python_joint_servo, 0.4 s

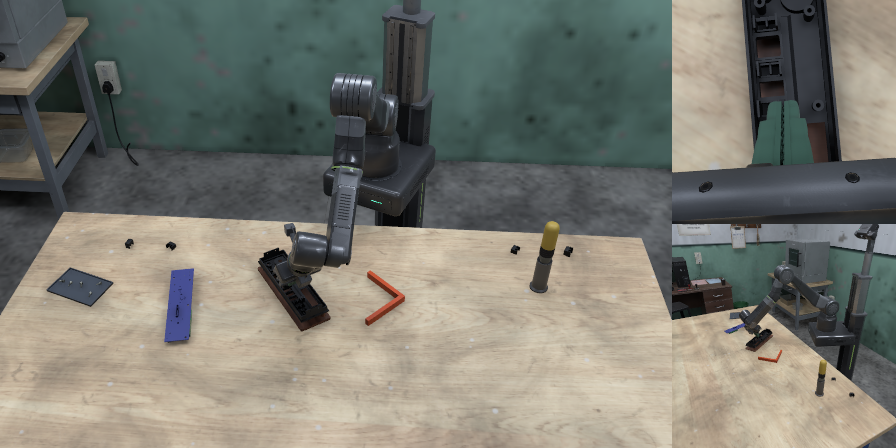R joints -16 61 73 -20 71 150, 586 10 68, -28 -41 -86, -83 55 1, 0. Torso joints 459. Base. Camera 1696 740 1344, -68 -37 -64, -46 89 -2
arm.servo_j([-0.276, 1.065, 1.269, -0.352, 1.242, 2.617])
arm.gripper.move(0.000)
torso.move(0.459)
base.move(0.000, 0.000, 0.000)

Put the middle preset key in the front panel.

arm.servo_j([-0.275, 1.078, 1.268, -0.354, 1.228, 2.620])
